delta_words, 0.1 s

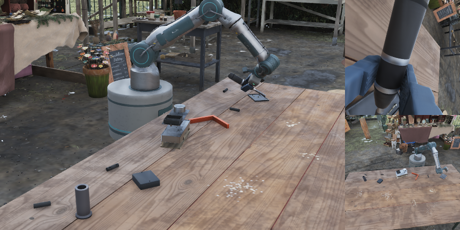R 394 615 2169, -27 58 77, 42 -64 64, 30. Base. Camera 703, 0 34 94, 100 -1 0

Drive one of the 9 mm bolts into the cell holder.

R left 1 down 5 tipaway 0 close 30
